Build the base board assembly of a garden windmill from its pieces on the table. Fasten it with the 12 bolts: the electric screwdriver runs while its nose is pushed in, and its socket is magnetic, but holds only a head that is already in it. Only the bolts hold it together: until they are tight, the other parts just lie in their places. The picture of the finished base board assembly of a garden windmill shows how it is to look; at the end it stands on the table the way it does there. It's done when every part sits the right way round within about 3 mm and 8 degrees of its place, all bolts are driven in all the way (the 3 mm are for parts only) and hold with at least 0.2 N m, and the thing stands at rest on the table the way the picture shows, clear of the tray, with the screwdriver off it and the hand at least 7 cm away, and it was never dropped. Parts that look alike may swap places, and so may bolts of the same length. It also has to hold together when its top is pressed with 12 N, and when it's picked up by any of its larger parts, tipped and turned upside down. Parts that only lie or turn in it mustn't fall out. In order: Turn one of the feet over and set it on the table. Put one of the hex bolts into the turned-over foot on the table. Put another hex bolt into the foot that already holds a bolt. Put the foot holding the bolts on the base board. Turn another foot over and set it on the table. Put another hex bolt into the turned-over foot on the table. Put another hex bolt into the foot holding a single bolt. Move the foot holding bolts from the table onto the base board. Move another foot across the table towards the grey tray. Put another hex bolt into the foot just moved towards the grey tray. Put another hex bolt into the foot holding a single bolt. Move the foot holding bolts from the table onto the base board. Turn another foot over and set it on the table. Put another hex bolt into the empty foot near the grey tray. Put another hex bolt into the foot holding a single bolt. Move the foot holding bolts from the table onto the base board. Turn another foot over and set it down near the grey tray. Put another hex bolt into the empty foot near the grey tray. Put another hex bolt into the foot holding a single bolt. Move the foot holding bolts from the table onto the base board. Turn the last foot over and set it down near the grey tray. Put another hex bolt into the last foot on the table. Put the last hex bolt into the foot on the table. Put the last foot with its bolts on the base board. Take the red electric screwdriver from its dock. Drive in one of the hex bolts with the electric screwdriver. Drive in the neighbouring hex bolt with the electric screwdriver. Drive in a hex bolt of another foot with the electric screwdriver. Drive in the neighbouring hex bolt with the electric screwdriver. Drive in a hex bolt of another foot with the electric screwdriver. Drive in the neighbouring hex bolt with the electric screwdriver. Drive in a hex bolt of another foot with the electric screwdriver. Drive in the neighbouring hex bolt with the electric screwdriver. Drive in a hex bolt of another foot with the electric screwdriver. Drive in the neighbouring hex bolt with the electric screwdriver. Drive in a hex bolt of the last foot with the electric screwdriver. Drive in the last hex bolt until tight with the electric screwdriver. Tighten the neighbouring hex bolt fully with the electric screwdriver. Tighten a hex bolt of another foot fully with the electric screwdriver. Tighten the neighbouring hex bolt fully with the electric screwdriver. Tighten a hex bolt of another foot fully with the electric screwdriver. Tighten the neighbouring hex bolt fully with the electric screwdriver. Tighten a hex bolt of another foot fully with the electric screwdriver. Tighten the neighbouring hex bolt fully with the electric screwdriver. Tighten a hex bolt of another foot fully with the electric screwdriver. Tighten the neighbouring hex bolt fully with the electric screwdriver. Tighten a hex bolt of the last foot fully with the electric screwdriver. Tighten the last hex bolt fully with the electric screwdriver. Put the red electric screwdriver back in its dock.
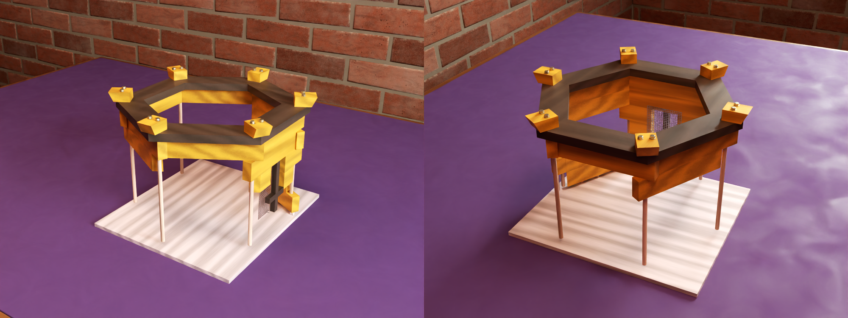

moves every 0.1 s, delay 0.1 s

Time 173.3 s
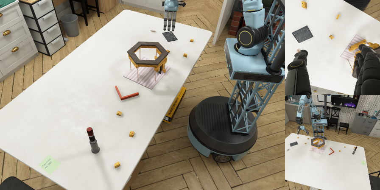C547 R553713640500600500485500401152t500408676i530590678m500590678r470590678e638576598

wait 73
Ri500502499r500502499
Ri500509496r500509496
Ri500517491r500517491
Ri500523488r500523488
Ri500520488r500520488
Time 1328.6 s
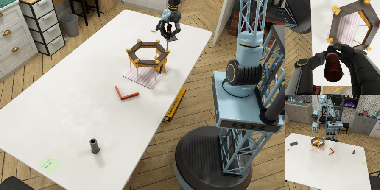C547 R545702580495600502409495541015t500477674i530511675m500515677r470595676e620572511

hold
hold
hold
hold
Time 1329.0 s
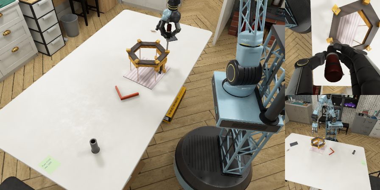C547 R545702580495600502409495542015t500477674i530511675m500515677r470595676e620572511

R500504499
hold
hold
hold
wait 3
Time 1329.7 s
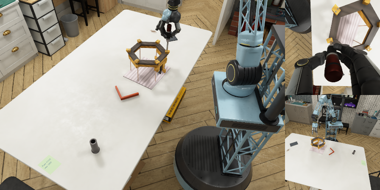C547 R545702580495600502409495542015t500477674i530511675m500515677r470595676e620572511

hold
hold
hold
hold
R500503500
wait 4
R501498499
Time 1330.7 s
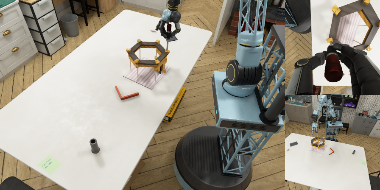C547 R545702580495600502409495542015t500477674i530511675m500515677r470595676e620572511

R501492500
R498486505
R494480513m500481491e502501505
R488482525
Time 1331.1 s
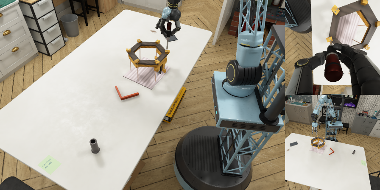C547 R545698581495600502409495541015t500477674i530511676m500515677r470595676e621571510

R483488536
R479496541
R479500541
R482502534
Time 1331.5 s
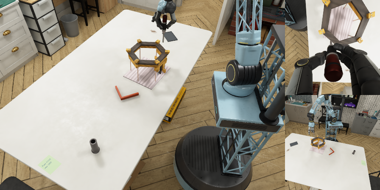C547 R537694598495600501409495542015t500477674i530511676m500515677r470595676e617578525

R486503527
R490505518501500501500
R494506511
R497505505
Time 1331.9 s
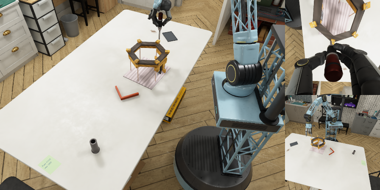C547 R532696607495600501409495542015t500477674i530511676m500515677r470595676e614583532

hold
hold
hold
hold
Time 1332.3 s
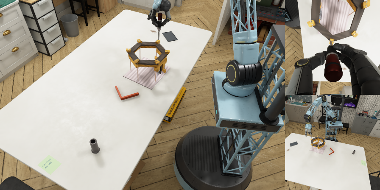C547 R532697608495600502409494542015t500477674i530511676m500515677r470595676e614583533

hold
hold
hold
hold
hold
hold
hold
hold
Ri500486493
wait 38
R500501500
R500503500
